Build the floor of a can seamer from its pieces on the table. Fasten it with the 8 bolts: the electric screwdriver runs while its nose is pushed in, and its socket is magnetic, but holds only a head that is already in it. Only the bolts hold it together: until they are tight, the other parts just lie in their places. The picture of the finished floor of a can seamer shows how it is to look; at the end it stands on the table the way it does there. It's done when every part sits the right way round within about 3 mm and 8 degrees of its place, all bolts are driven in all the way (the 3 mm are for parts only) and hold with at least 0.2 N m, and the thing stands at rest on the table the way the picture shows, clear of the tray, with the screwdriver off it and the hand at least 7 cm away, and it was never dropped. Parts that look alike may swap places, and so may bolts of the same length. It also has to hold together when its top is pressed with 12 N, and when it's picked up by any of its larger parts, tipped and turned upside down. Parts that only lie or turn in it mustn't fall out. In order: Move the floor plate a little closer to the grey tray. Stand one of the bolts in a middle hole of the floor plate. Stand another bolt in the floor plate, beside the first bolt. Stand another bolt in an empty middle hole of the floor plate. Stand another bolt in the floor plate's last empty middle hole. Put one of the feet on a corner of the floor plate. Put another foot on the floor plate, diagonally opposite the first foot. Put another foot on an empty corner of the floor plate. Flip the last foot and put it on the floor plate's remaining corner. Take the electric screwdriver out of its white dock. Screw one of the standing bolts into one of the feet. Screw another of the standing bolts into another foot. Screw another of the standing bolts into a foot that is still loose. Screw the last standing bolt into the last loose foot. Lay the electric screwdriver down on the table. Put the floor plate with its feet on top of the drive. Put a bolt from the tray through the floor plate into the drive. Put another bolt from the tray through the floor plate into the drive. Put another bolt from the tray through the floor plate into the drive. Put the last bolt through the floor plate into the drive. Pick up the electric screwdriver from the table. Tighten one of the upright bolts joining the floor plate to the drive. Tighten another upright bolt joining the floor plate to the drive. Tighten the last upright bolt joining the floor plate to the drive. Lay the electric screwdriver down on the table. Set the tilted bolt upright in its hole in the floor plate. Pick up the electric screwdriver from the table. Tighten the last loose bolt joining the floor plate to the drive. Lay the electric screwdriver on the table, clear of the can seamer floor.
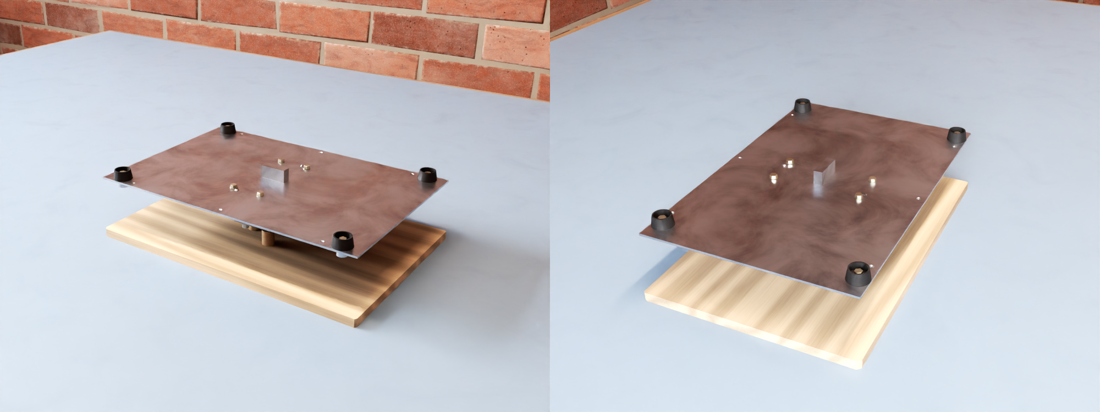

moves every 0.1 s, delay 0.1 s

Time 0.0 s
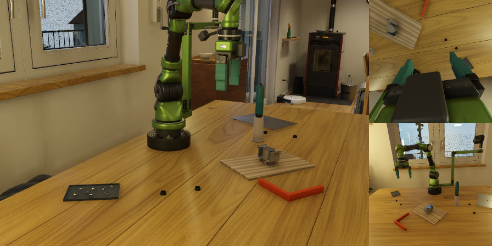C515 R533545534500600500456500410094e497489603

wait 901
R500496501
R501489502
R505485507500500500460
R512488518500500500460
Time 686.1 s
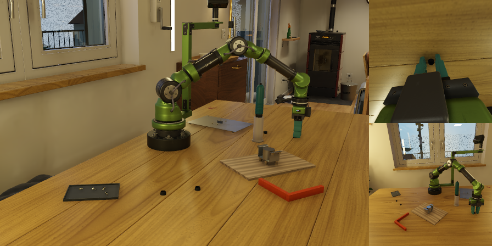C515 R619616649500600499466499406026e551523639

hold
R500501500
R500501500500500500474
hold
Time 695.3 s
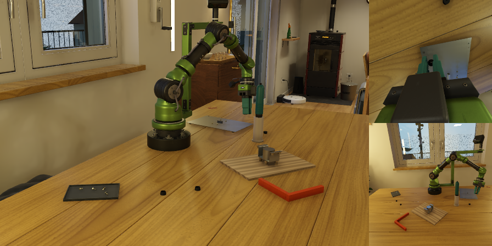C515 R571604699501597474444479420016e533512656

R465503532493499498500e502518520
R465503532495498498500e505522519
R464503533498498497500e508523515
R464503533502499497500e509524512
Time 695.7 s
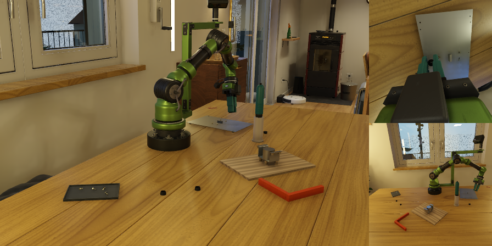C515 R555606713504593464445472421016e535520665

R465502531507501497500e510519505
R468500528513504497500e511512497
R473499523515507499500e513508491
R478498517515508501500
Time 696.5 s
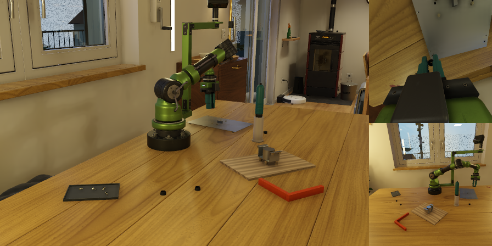C515 R532606732504600493432498426016e543529662

R500514495504505503500
R501513496502503502500
R501508497501502501500
hold
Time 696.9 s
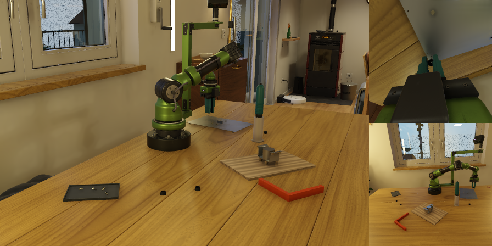C515 R532611730500600500427500432016e548532658

hold
hold
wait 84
R500502500
R500505501
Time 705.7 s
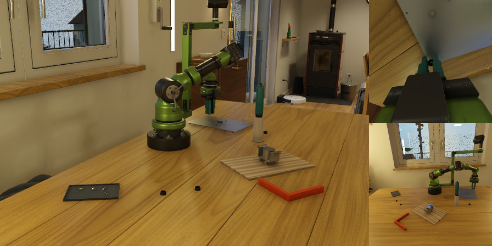C515 R532612730499600500426500433016e548532657

R500505501
R500504501
R500503500
R500502500501500500500
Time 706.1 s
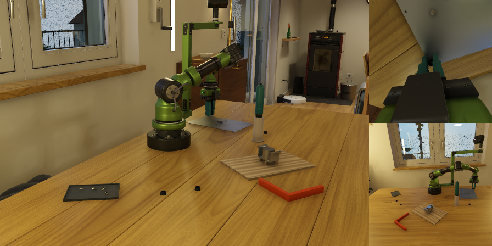C515 R532614730499600500426500433016e548533658

R500502500
hold
R500501500
R500502500
hold
R500503500
hold
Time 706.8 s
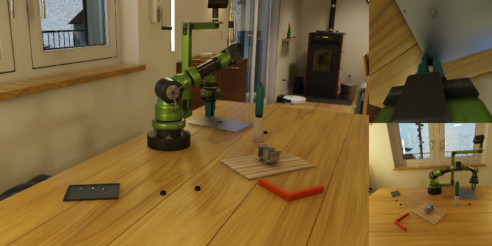C515 R532615730499600501426500432016e549533657

hold
hold
hold
Re472464511
hold
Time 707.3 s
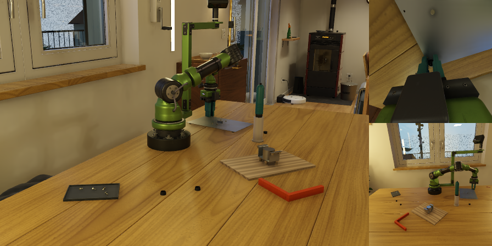C515 R532615730499600501426500432016e549534658

hold
R501501500
hold
R501501500500500500515
R501501500500500500511
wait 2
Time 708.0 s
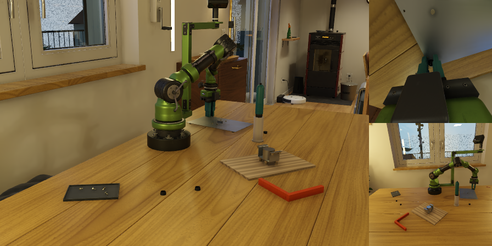C515 R532615730499600501426500432016e542524660

hold
hold
hold
hold
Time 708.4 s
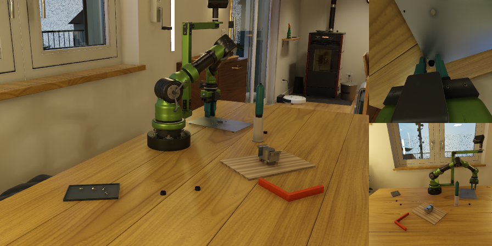C515 R532616730499600501426500432027e542525660

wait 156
R501494499
R502486498
R507479495
R513474490500501501500
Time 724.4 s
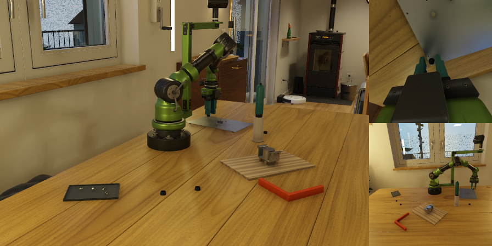C515 R533612730499600501426500432027e541523659

R521472485500504502500
R528471480499507503500e504488475
R532472477498511504500
R534473475498514505500
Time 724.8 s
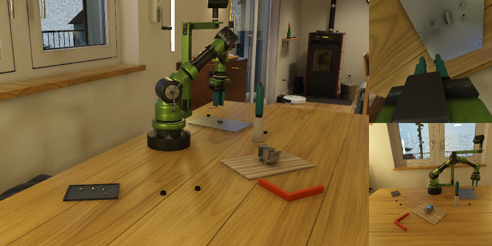C515 R543599722496600501421497439027e542517650

R534475474497516505500
R532477473496516506500e502496482
R531478471495516506500
R530480470494516506500
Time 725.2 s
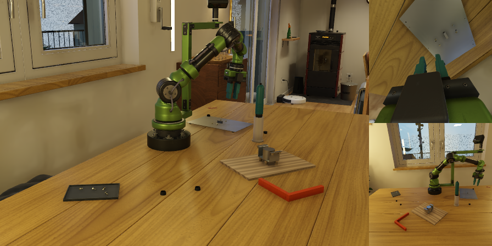C515 R558588711487599498409487460027e543513640

R528480469493516506500
R528480468492516506500e502501493
R526479467491515505500
R524479466491515505500
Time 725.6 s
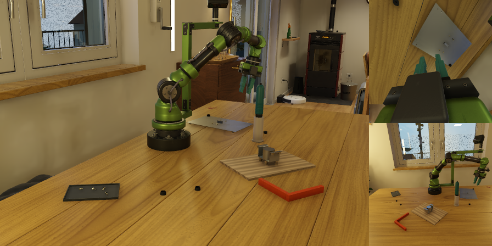C515 R571579697477597492404476485027e543512636

R522478465490515504500
R519477463489514503500
R516477462489514502500
R514477461489515501500
